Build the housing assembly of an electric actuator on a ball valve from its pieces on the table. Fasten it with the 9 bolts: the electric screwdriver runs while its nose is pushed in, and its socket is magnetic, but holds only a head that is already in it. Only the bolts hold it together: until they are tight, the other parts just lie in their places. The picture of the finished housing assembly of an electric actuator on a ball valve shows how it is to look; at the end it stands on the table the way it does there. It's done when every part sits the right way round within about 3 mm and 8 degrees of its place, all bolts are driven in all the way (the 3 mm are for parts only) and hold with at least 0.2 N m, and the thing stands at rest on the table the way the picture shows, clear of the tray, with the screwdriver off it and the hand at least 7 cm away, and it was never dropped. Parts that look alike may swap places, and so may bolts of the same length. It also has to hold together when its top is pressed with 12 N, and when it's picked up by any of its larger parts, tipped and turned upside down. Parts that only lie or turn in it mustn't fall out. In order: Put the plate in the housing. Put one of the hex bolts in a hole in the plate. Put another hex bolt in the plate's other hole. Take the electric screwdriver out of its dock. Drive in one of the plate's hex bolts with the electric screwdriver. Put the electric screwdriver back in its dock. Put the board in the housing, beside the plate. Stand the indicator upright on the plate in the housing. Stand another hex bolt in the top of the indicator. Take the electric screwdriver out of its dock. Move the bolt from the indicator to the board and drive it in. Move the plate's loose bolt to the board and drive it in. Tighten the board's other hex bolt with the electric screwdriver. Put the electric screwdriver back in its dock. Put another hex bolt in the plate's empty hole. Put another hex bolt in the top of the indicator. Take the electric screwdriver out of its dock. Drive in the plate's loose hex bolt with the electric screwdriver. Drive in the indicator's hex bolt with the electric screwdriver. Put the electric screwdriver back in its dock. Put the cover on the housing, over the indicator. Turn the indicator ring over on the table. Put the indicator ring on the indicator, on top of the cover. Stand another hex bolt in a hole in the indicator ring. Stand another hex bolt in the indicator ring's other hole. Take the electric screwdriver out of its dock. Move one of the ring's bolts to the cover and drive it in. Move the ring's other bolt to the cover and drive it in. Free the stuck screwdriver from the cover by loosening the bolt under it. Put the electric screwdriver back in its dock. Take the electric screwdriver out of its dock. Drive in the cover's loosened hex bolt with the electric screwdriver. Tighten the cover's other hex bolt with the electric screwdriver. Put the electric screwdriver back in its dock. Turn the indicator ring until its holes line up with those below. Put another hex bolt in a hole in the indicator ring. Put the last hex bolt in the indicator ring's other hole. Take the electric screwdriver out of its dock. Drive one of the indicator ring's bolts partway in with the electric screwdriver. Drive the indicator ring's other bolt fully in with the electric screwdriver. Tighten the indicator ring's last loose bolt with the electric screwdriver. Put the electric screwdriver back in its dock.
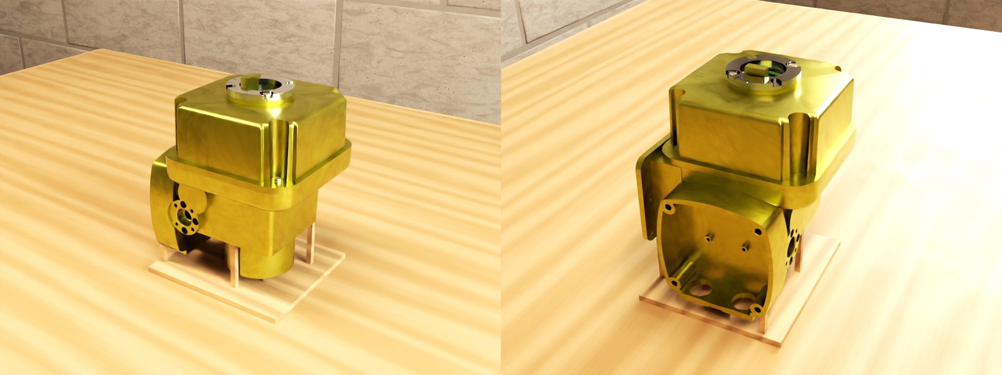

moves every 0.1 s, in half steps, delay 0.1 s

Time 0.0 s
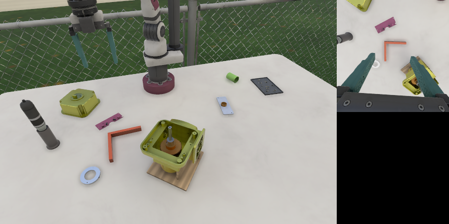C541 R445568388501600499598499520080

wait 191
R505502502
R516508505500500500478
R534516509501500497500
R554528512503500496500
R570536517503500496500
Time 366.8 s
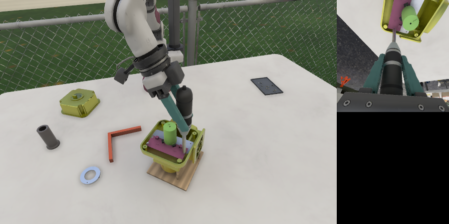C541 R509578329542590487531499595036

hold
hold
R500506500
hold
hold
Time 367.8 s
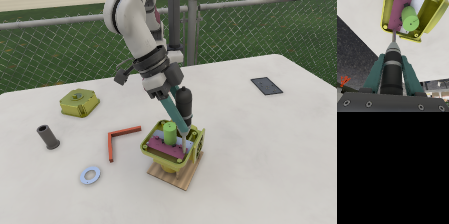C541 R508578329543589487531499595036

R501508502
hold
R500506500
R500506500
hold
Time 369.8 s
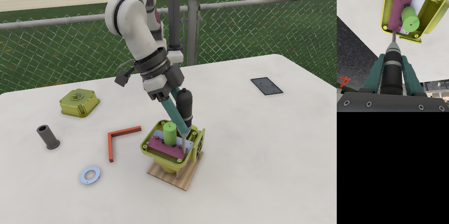C541 R509579329542590487531499595036

hold
R500506500
hold
hold
hold
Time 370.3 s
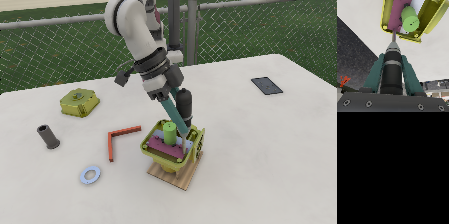C541 R508579329543590487530499595036

hold
hold
hold
hold
hold
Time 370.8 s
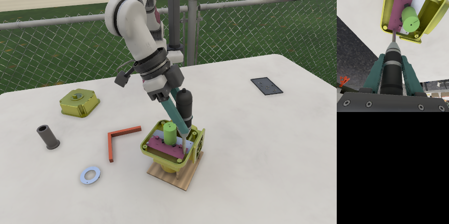C541 R509579329543590487530499596035

hold
hold
hold
hold
hold
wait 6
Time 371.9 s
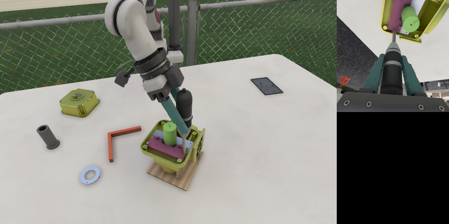C541 R509579329543589487530499595035

hold
hold
hold
hold
hold
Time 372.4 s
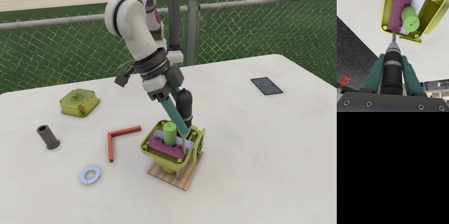C541 R509579329543589487530499595035

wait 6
R498502501
R500496500
R500488500
R498476501
R498458505
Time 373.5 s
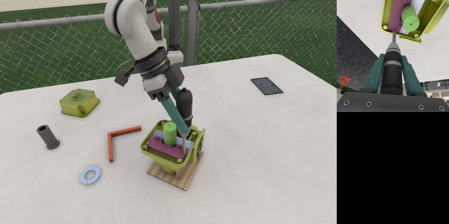C541 R509578329542590487530499595035

R499446512
R500432521
R496420530
R493410538
R489406542500500500500
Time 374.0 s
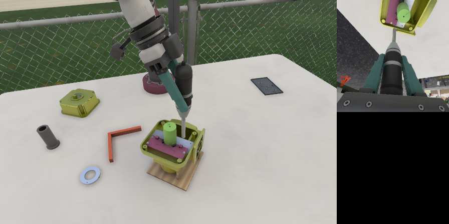C541 R508561334542590487531499595035

R479408545
R469416544
R461440537
R453470527
R448510512
